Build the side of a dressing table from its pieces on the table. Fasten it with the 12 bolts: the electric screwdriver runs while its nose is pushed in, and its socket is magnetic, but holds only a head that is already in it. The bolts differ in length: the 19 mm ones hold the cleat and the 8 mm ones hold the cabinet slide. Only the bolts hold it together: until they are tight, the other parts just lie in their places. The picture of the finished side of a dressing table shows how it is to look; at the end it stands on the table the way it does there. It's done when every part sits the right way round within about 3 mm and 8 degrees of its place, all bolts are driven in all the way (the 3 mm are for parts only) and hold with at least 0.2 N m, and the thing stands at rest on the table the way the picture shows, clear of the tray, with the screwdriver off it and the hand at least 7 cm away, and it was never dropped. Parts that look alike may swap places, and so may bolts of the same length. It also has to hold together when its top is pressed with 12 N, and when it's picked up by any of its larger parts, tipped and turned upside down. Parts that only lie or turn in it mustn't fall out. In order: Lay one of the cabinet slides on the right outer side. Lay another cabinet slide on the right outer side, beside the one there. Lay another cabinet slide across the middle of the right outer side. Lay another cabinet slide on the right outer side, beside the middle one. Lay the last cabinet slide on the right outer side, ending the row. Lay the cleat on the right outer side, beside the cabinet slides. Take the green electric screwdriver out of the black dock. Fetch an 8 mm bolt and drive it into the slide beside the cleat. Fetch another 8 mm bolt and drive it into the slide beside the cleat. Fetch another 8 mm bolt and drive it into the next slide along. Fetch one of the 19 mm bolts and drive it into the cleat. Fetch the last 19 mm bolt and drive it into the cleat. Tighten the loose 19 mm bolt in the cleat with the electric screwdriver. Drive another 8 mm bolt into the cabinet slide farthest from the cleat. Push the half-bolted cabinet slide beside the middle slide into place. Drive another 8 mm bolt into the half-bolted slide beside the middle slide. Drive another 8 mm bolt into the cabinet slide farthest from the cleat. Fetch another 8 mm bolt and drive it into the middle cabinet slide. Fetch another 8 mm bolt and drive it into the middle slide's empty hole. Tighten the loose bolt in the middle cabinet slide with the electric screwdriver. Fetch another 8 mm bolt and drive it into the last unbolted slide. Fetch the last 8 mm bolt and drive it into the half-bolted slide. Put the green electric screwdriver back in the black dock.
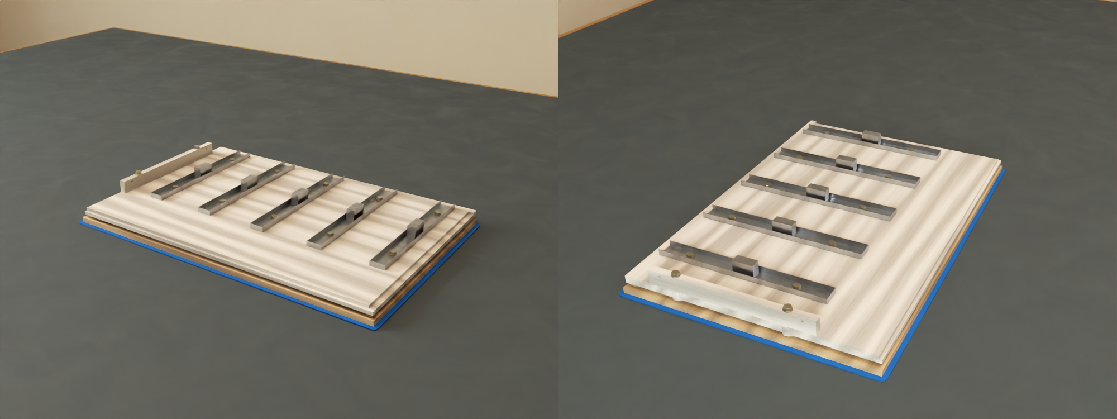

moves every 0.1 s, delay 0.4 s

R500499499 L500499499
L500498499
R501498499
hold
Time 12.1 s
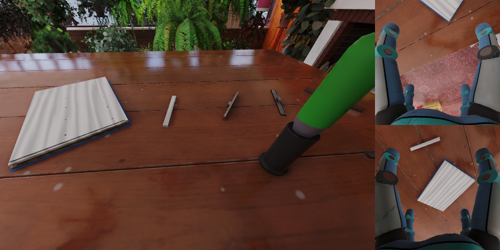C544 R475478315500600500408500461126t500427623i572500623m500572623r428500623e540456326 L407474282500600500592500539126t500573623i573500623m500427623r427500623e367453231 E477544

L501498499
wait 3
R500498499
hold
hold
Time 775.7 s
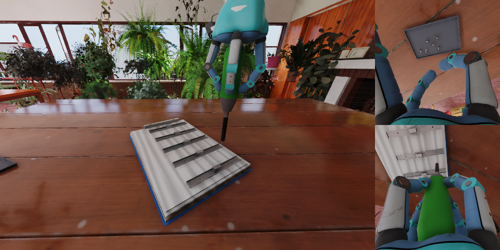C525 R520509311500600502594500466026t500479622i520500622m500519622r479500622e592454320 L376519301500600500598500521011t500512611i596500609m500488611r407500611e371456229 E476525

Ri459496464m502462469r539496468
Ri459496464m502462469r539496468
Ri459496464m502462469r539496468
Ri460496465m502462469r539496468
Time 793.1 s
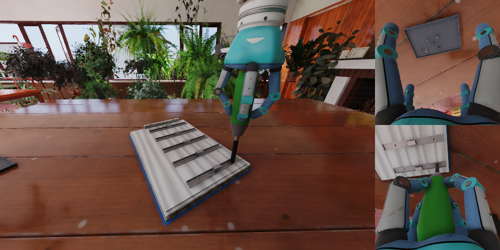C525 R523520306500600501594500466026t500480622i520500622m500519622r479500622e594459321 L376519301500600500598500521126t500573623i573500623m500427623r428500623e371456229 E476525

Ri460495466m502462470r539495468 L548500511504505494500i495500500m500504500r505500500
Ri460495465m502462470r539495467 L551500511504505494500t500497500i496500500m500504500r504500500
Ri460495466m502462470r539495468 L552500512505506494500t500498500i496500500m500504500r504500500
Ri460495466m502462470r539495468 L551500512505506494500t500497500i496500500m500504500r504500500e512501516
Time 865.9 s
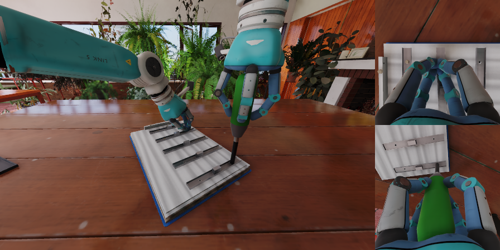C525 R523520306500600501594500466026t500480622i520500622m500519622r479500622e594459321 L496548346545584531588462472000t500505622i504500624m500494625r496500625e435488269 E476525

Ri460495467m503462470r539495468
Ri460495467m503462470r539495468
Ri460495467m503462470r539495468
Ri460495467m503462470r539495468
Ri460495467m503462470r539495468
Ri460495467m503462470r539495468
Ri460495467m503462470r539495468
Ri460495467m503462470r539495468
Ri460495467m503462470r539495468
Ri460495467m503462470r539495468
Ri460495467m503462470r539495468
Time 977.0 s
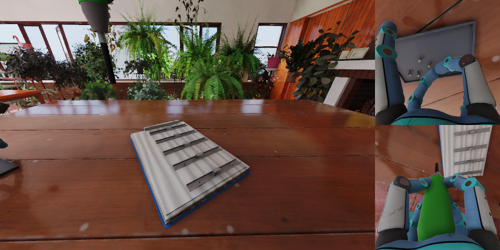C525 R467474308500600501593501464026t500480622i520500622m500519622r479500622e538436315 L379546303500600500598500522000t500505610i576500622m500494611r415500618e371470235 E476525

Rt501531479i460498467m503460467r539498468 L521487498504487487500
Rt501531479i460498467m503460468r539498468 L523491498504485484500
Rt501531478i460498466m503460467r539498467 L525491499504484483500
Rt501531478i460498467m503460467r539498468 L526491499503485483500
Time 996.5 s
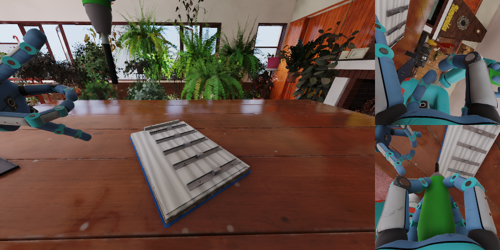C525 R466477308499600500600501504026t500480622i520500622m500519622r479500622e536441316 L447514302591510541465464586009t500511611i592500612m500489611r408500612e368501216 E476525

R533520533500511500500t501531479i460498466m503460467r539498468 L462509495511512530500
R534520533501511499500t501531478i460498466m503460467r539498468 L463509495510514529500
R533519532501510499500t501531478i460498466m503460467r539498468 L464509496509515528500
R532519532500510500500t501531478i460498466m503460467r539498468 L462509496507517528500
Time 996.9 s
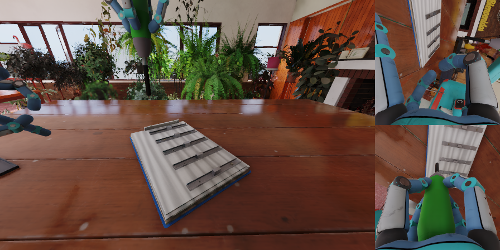C525 R478485320499600500600501490026t500480622i520500622m500519622r479500622e548445321 L430520300583543537497438579010t500512611i590500613m500488611r408500612e363485213 E476525

R527521527500509500500t501531479i460498466m503460467r539498468 L462509495506519528500
R520524519500507500500t501531479i460498466m503460467r539498468 L463509495505520527500
R512527510500504500500t501531478i460498466m503460467r539498468 L463509495503521526500
R506528504t501531478i460498466m503460467r539498468 L463509496501522525500
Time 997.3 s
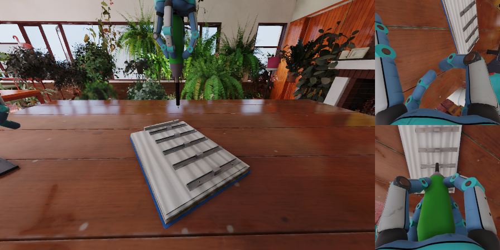C525 R492495335500600501597501474026t500480622i520500622m500519622r479500622e562451325 L412525297564571529541436565010t500512611i590500614m500488611r408500612e362475212 E476525

R502525501t501531478i460498466m503460467r539498468 L463510496499522524500e504491512
R500519499t501531479i460498466m503460467r539498468e501507501 L463510496498523524500
R500510498t501531479i460498466m503460467r539498468 L466510496496523522500
R500501498t501531478i460498466m503460467r539498468 L471510497495522520500
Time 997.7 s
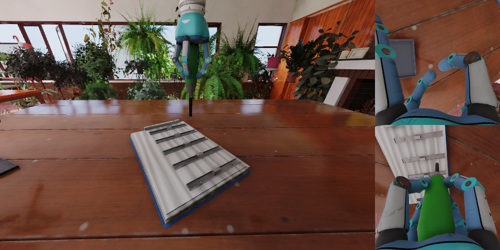C525 R500507343500600500594500466026t500480622i520500622m500519622r479500622e570457326 L395530295538591517581458542010t500512611i590500614m500488611r408500612e363471215 E476525

Rt501531478i460498466m503460467r539498468 L479519497495516514500
R500497500t501531478i460498466m503460467r539498468 L487524499498507506500
Rt501531478i460498466m503460467r539498468 L494524498500502502500
Rt501531479i460498466m503460467r539498468 L499519498
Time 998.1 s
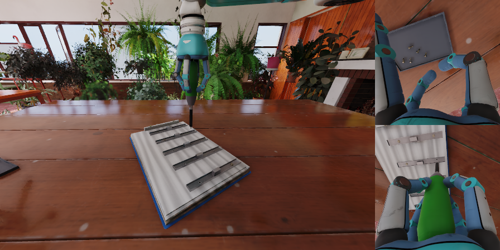C525 R503513344500600501593500464026t500480622i520500622m500519622r479500622e574459327 L380534296509600504599491509010t500512611i590500614m500488611r408500612e366465223 E476525

Rt501531479i460498466m503460467r539498468 L501511499
Rt501531478i460498466m503460467r539498468 L501504499
Rt501531478i460498466m503460467r539498468
Rt501531478i460498466m503460467r539498468
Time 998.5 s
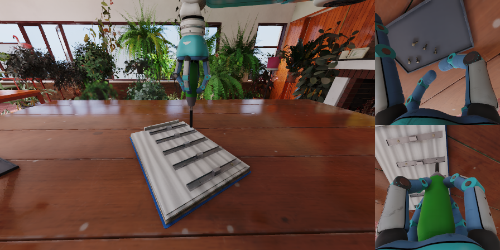C525 R500515343500600501594500466026t500480622i520500622m500519622r479500622e571462327 L373546293500600500600500500010t500512611i590500614m500488611r408500612e366471223 E476525

Rt501531479i460498466m503460467r539498468
Rt501531479i460498466m503460467r539498468
Rt501531478i460498466m503460467r539498468
Rt501531478i460498466m503460467r539498468
Rt501531478i460498466m503460467r539498468
Rt501531479i460498466m503460467r539498468
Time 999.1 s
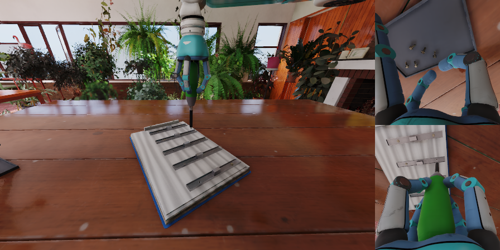C525 R500515343500600501594500466026t500480622i520500622m500519622r479500622e571462327 L373549293500600500600500500010t500512611i590500614m500488611r408500612e366473224 E476525

Rt501531479i460498466m503460467r539498468
Rt501531478i460498466m503460467r539498468
Rt501531478i460498466m503460467r539498468
Rt501531478i460498466m503460467r539498468
Rt501531479i460498466m503460467r539498468
Rt501531479i460498466m503460467r539498468
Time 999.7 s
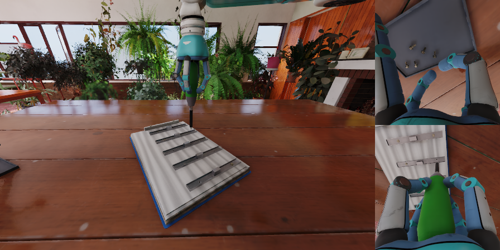C525 R500515343500600501594500466026t500480622i520500622m500519622r479500622e571462327 L373549293500600500600500500010t500512611i590500614m500488611r408500612e366473224 E476525

Rt501531478i460498466m503460467r539498468
Rt501531478i460498466m503460467r539498468
Rt501531478i460498466m503460467r539498468
Rt501531479i460498466m503460467r539498468
Rt501531479i460498466m503460467r539498468
Rt501531478i460498466m503460467r539498468
Rt501531478i460498466m503460467r539498468
Rt501531478i460498466m503460467r539498468
Rt501531479i460498466m503460467r539498468
Rt501531479i460498466m503460467r539498468
Rt501531479i460498466m503460467r539498468
Rt501531478i460498466m503460467r539498468
Rt501531478i460498466m503460467r539498468
Rt501531479i460498466m503460467r539498468
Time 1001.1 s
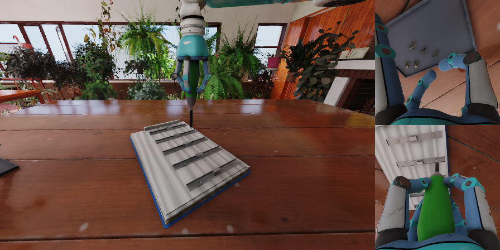C525 R500515343500600501594500466026t500480622i520500622m500519622r479500622e571462327 L373549293500600500600500500010t500512611i590500614m500488611r408500612e366473224 E476525

Rt501531479i460498466m503460467r539498468
Rt501531479i460498466m503460467r539498468
Rt501531478i460498466m503460467r539498468
Rt501531478i460498466m503460467r539498468
Rt501531479i460498466m503460467r539498468
Rt501531479i460498466m503460467r539498468
Rt501531479i460498466m503460467r539498468
Rt501531479i460498466m503460467r539498468
Rt501531478i460498466m503460467r539498468
Rt501531478i460498466m503460467r539498468
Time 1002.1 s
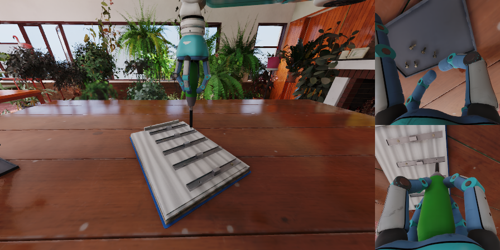C525 R500515343500600501594500466026t500480622i520500622m500519622r479500622e571462327 L373549293500600500600500500010t500512611i590500614m500488611r408500612e366473224 E476525

Rt501531479i460498466m503460467r539498468
Rt501531479i460498466m503460467r539498468
Rt501531479i460498466m503460467r539498468
Rt501531479i460498466m503460467r539498468
Rt501531479i460498466m503460467r539498468
Rt501531479i460498466m503460467r539498468
Rt501531479i460498466m503460467r539498468
Rt501531479i460498466m503460467r539498468
Rt501531479i460498466m503460467r539498468
Rt501531479i460498466m503460467r539498468
Rt501531479i460498466m503460467r539498468
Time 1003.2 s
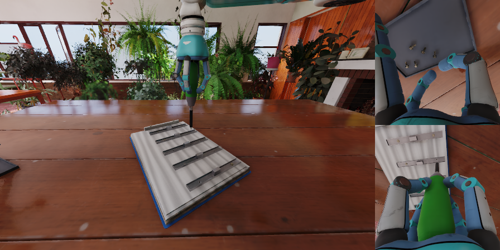C525 R500515343500600501594500466026t500480622i520500622m500519622r479500622e571462327 L373549293500600500600500500010t500512611i590500614m500488611r408500612e366473224 E476525

Rt501531479i460498466m503460467r539498468
Rt501531479i460498466m503460467r539498468
Rt501531479i460498466m503460467r539498468
Rt501531479i460498466m503460467r539498468
Rt501531479i460498466m503460467r539498468
Rt501531479i460498466m503460467r539498468
Rt501531479i460498466m503460467r539498468
Rt501531479i460499466m503460467r539498468
Rt501531479i460499466m503460467r539498468
Rt501531479i460499466m503460467r539498468
Rt501531479i460499466m503460467r539498468
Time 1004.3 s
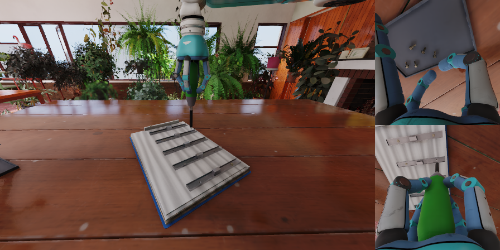C525 R500515343500600501594500466026t500480622i520500622m500519622r479500622e571462327 L373549293500600500600500500010t500512611i590500614m500488611r408500612e366473224 E476525

Rt501531479i460499466m503460467r539498468
Rt501531479i460499466m503460467r539498468
Rt501531479i460499466m503460467r539498468
Rt501531479i460499466m503460467r539498468
Rt501531479i460499466m503460467r539498468
Rt501531479i460499466m503460467r539498468
Rt501531479i460499466m503460467r539498468
Rt501531479i460499466m503460467r539498468
Rt501531479i460499466m503460467r539498468
Rt501531479i460499466m503460467r539498468
Rt501531479i460499466m503460467r539498468
Rt501531479i460499466m503460467r539498468
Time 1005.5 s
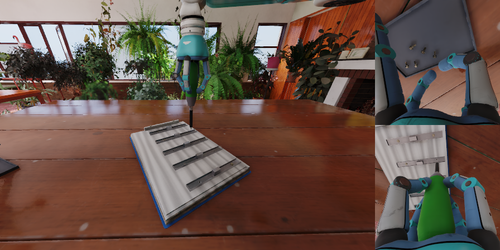C525 R500515343500600501594500466026t500480622i520500622m500519622r479500622e571462327 L373549293500600500600500500010t500512611i590500614m500488611r408500612e366473224 E476525

R500500500t501531479i460499466m504460467r539498468 L500500500500503500500
R498504502t501531479i460499466m504460467r539498468 L501503501500509500500
R498506502t501531479i460499466m504460467r539498468 L502506503500515500500
R499505501t501531479i460499466m504460467r539498468 L502508503500520500500
R500502500t501531479i460499466m504460467r539498468 L501508503500520500500
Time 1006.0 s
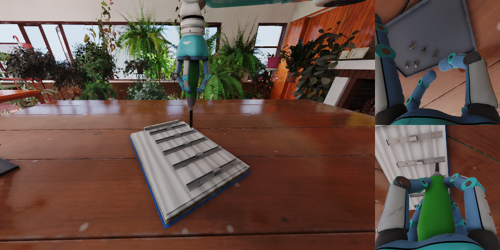C525 R500515343500600501594500466026t500480622i520500622m500519622r479500622e571462327 L373549293500600500600500499010t500512611i590500614m500488611r408500612e366473224 E476525

Rt501531479i460499466m504460467r539498468 L501506502500517500500
R500498499t501531479i460499466m504460467r539498468 L501506501500511500500
Rt501531479i460499466m504460467r539498468 L501507500
Rt501531479i460499466m504460467r539498468 L501507499
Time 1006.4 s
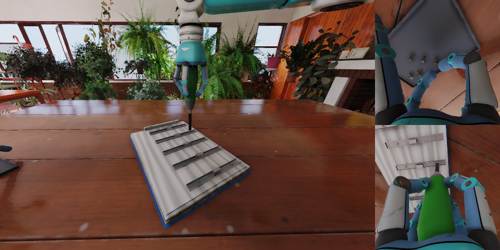C525 R499518344500600500594500466026t500480622i520500622m500519622r479500622e570463327 L373552294500600500597500475010t500512611i590500614m500488611r408500612e367475225 E476525

Rt501531479i460499466m504460467r539498468
Rt501531479i460499466m504460467r539498468
Rt501531479i460499466m504460467r539498468
Rt501531479i460499466m504460467r539498468 Lt500501500
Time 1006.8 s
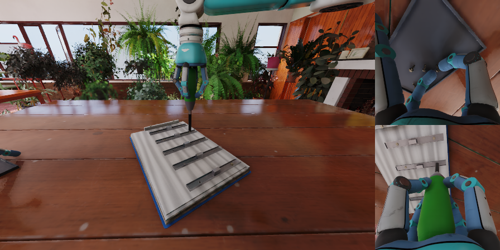C525 R499519344500600501594500466026t500480622i520500622m500519622r479500622e570463327 L374556295500600500593500462010t500512611i590500614m500488611r408500612e368477227 E476525

Rt501531479i459499466m504460467r539498468
Rt501531479i459499466m504460467r539498468
Rt501531479i460499466m504460467r539498468
Rt501531478i460499466m504460467r539498468
Rt501531479i460499466m504460467r539498468
R501498499t501531479i459499466m504460467r539498468
Rt501531479i459499466m504460467r539498468
R501500499t501531479i460499466m504460467r539498468
R500502499t501531479i460499466m504460467r539498468
Rt501531479i459499466m504460467r539498468
Rt501531479i459499466m504460467r539499468
Rt501531479i459499466m504460467r539499468
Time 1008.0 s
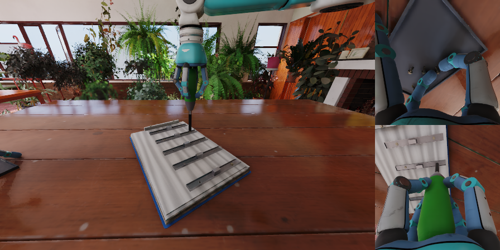C525 R499519344500600501594500466026t500480622i520500622m500519622r479500622e570464327 L374556295500600500593500463011t500512611i590500614m500488611r408500612e368478227 E476525

Rt501531479i460499466m504460467r539499468
Rt501531479i460499466m504460467r539499468
Rt501531479i459499466m504460467r539499468
Rt501531479i459499466m504460467r539499468
Rt501531479i459499466m504460467r539499468
Rt501531479i459499466m504460467r539499468
Rt501531479i459499466m504460467r539499468
R501499499t501531479i459499466m504460467r539499468
R501501499t501531479i459499466m504460467r539499468
R501502499t501531479i460499466m504460467r539499468
R501504499t501531479i460499466m504460467r539499468
Rt501531479i460499466m504460467r539499468
Rt501531479i460499466m504460467r539499468
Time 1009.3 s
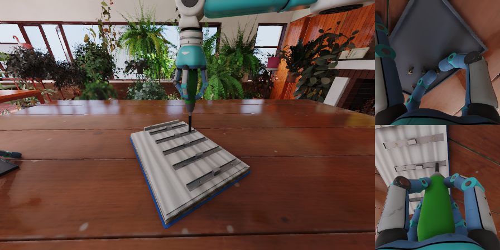C525 R499520344500600501594501466026t500480622i520500622m500519622r479500622e570464327 L374556295500600500593500463011t500512611i590500614m500488611r408500612e368478227 E476525

Rt501531478i460499466m504460467r539499468
Rt501531478i460499466m504460467r539499468
R500502500t501531479i460499466m504460467r539499468
Rt501531479i460499466m504460467r539499468
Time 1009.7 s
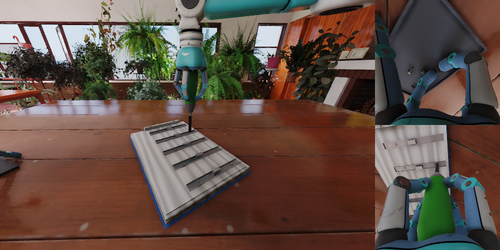C525 R502519346499600501593501464026t500480622i520500622m500519622r479500622e573463327 L376554298500600500592500461011t500512611i590500614m500488611r408500612e369476231 E476525

Rt501531479i460499466m504460467r539499468
R501502499t501531478i460499466m504460467r539499468
Rt501531478i460499466m504460467r539499468 Lt500500501
R501503499t501531479i460499466m504460467r539499468 L500500500
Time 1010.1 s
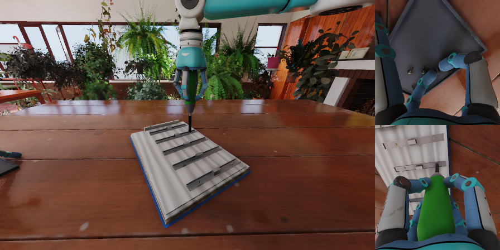C525 R502519346500600501593501464026t500480622i520500622m500519622r479500622e573463327 L376554298500600500592500461011t500512611i590500614m500488611r408500612e369476231 E476525

Rt501531479i460499466m504460467r539499468 L500501500m500499501
Rt501531479i460499466m504460467r539499468 Lm500500501
Rt501531479i460499466m504460467r539499468 L500501499
Rt501531479i460499466m504460467r539499468
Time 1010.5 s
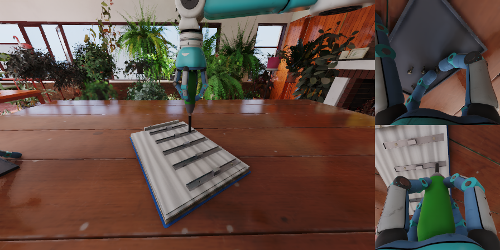C525 R502519346500600501593501464026t500480622i520500622m500519622r479500622e573463327 L376554298500600500592500461011t500512611i590500614m500488611r408500612e369476231 E476525

Rt501531479i460499466m504460467r539499468 Lm500499501
Rt501531479i460499466m504460467r539499468
Rt501531479i460499466m504460467r539499468
Rt501531479i460499466m504460467r539499468 Lt500498501i506500495m500502501r495500496
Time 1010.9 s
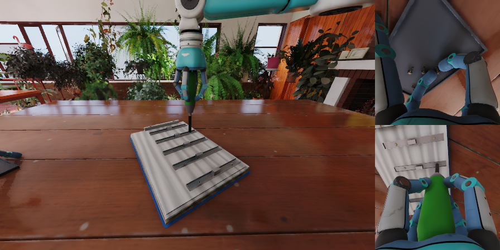C525 R502519346500600501593501464026t500480622i520500622m500519622r479500622e573463327 L376554298500600500592500461010t500512611i590500614m500488611r408500612e369476231 E476525

Rt501531479i460499466m504460467r539499468 L500502499t500496500m500505500
Rt501531479i460499466m504460467r539499468 Lt500496500
Rt501531479i460499466m504460467r539499468 Lt500496500i503500497m500504500
Rt501531479i460499466m504460467r539499468 Lt500496501m500504501
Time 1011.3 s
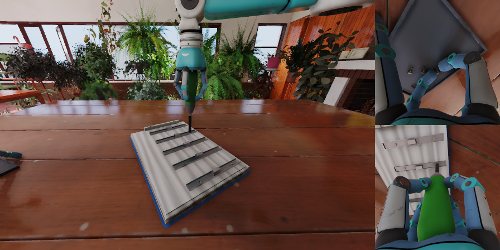C525 R502519346500600501593501464026t500480622i520500622m500519622r479500622e573463327 L376554298500600500592500461010t500511611i590500614m500488611r408500612e369476231 E476525

Rt501531479i460499466m504460467r539499468 Lt500496501m500504501
Rt501531479i460499466m504460467r539499468 Lt500500499m500501499
Rt501531479i460499466m504460467r539499468 Lt500499497i500500499m500504496r502500502
Rt501531479i460499466m504460467r539499468 Li498500501r505500504
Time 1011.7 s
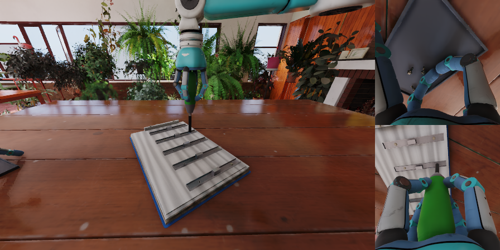C525 R502519346500600501593501464026t500480622i520500622m500519622r479500622e573463327 L376555298500600500592500461000t500506610i595500610m500494610r404500609e369476231 E476525

Rt501531479i460499466m504460467r539499468 Lt500497499i497500502m500505498r506500505e499509497
Rt501531479i460499466m504460467r539499468 Li498500502m500505498r505500504
Rt501531479i460499466m504460467r539499468 L500498499t500496498m500506497r505500504
Rt501531479i460499466m504460467r539499468 L500495499t500495497i499500501m500507495
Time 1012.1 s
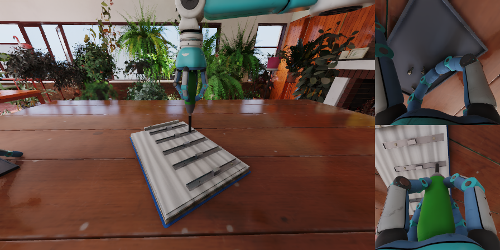C525 R502519346500600501593501464026t500480622i520500622m500519622r479500622e573463327 L376555298500600500592500461000t500506610i592500612m500494610r405500610e369476231 E476525

Rt501531479i460499466m504460467r539499468 L499489497m500508494r503500502
Rt501531479i460499466m504460467r539499468 L499484495t500494496i498500501m500509493
Rt501531479i460499466m504460467r539499468 L498483495i498500502m500510493r501500501
Rt501531479i460499466m504460467r539499468 L498485496t500494495i498500501m500510492
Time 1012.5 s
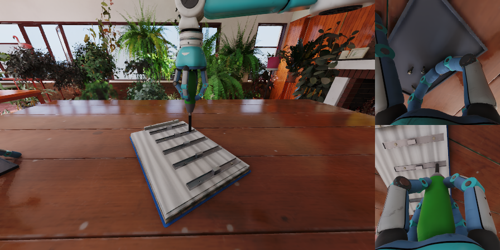C525 R499521344500600501594501466026t500480622i520500622m500519622r479500622e570465327 L374556295500600500593500463000t500506610i589500614m500494611r411500614e367479227 E476525

Rt501531479i460499466m504460467r539499468 L500489497i496500503r499500500
Rt501531479i460499466m504460467r539499468 Li495500503
Rt501531479i460499466m504460467r539499468
Rt501531479i460499466m504460467r539499468 Li499500501
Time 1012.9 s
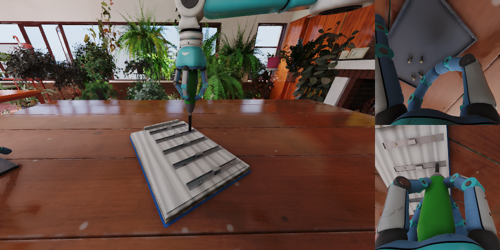C525 R499521344500600501594501466026t500480622i520500622m500519622r479500622e570465327 L373550293500600500593500463000t500505611i587500616m500494611r415500618e366476224 E476525

Rt501531479i460499466m504460467r539499468 Li498500501
Rt501531479i460499466m504460467r539499468 Li499500501r499500499
Rt501531479i460499466m504460467r539499468 Li500500499
Rt501531479i460499466m504460467r539499468 Li500500499r499500499
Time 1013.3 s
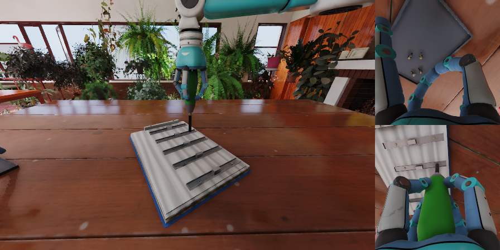C525 R499521344500600501594501466026t500480622i520500622m500519622r479500622e570465327 L373549292500600500593500463000t500505611i582500619m500494611r416500618e366475223 E476525

Rt501531479i460499466m504460467r539499468 Li502500499
Rt501531479i460499466m504460467r539499468
Rt501531479i460499466m504460467r539499468
Rt501531479i460499466m504460467r539499468
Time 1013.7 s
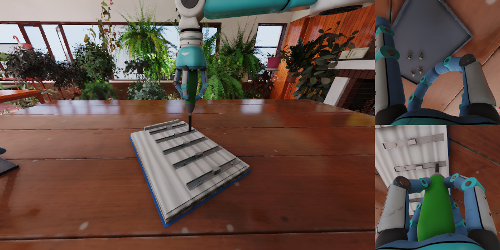C525 R499521344500600501594501466026t500480622i520500622m500519622r479500622e570465327 L373549292500600500593500463000t500505611i582500619m500494611r418500620e366475223 E476525

Rt501531479i460499466m504460467r539499468
Rt501531479i460499466m504460467r539499468
Rt501531479i460499466m504460467r539499468
Rt501531479i460499466m504460467r539499468
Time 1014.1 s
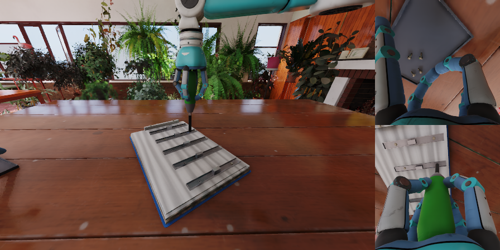C525 R499521344500600501594501466026t500480622i520500622m500519622r479500622e570465327 L373549292500600500593500463000t500505611i583500619m500494611r420500620e366475223 E476525

Rt501531479i460499466m504460467r539499468
Rt501531479i460499466m504460467r539499468
Rt501531479i460499466m504460467r539499468
Rt501531479i460499466m504460467r539499468
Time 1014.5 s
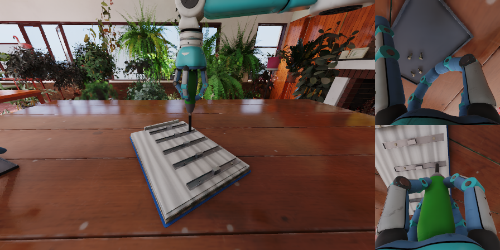C525 R499521344500600501594501466026t500480622i520500622m500519622r479500622e570465327 L373549292500600500593500463000t500505611i583500619m500494611r420500620e366475223 E476525

Rt501531479i460499466m504460467r539499468
Rt501531479i460499466m504460467r539499468
Rt501531479i460499466m504460467r539499468
Rt501531479i460499466m504460467r539499468
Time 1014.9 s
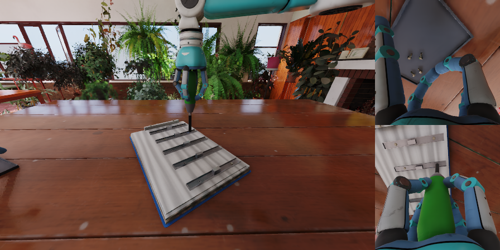C525 R499521344500600501594501466026t500480622i520500622m500519622r479500622e570465327 L373549292500600500593500463000t500505611i583500619m500494611r420500620e366475223 E476525

Rt501531479i460499466m504460467r539499468
Rt501531479i460499466m504460467r539499468
Rt501531479i460499466m504460467r539499468
Rt501531479i460499466m504460467r539499468
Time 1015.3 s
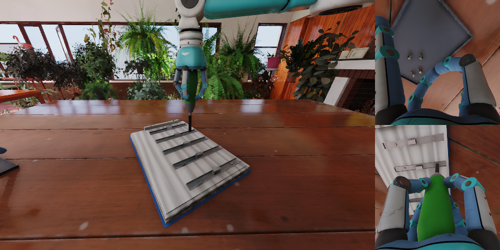C525 R499521344500600501594501466026t500480622i520500622m500519622r479500622e570465327 L373549292500600500593500463000t500505611i583500619m500494611r420500620e366475223 E476525

Rt501531479i460499466m504460467r539499468
Rt501531479i460499466m504460467r539499468
Rt501531479i460499466m504460467r539499468
Rt501531479i460499466m504460467r539499468
